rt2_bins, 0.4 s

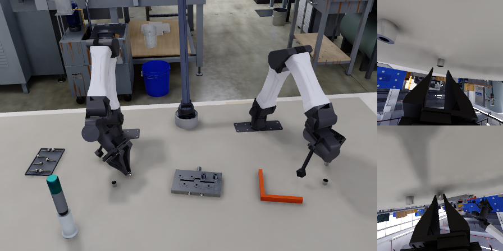R 303 -238 17, 43 61 -66, -82 57 0, 15. L 324 478 35, -33 68 -66, -90 -43 1, 31. Camera 1211 -80 847, -81 6 -58, 8 100 -1

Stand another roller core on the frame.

0 132 128 145 128 124 127 214 128 128 128 128 128 128 149
